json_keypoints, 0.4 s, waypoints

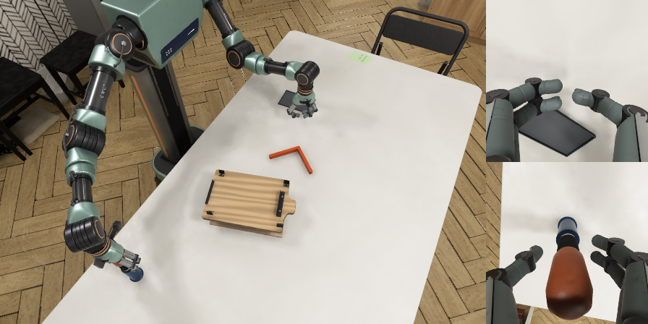R 408 -732 137, 0 1 -100, 94 34 0, 61, tips 0 -40 146, 12 39 147, -12 38 146. L 594 135 42, 0 0 -100, -75 -67 0, 11, tips 0 15 130, 12 -13 131, -12 -13 131. Base. Camera 912 -758 1088, -33 45 -83, 85 52 -5
{"right": {"points": [407.6, -733.3, 257.0, 369.3, -745.9, 136.8, 445.9, -717.9, 137.1], "thumb": [0.0, -39.9, 145.6], "index": [11.5, 39.0, 146.6], "middle": [-11.5, 38.5, 146.5]}, "left": {"points": [593.7, 134.9, 161.6, 582.2, 125.1, 41.5, 605.1, 145.5, 41.6], "thumb": [0.0, 14.6, 129.6], "index": [11.5, -13.2, 130.6], "middle": [-11.5, -13.2, 130.9]}, "base": [0.0, 0.0, 0.000]}

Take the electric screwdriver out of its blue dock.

{"right": {"points": [407.6, -734.0, 351.8, 369.0, -746.5, 231.6, 446.2, -718.4, 232.0], "thumb": [0.0, -40.3, 145.6], "index": [11.5, 39.7, 146.6], "middle": [-11.5, 39.2, 146.5]}, "left": {"points": [593.7, 135.1, 161.6, 582.2, 125.3, 41.6, 604.9, 145.5, 41.6], "thumb": [0.0, 13.9, 129.7], "index": [11.5, -13.3, 130.6], "middle": [-11.5, -12.5, 130.9]}, "base": [-0.1, 0.0, 0.000]}
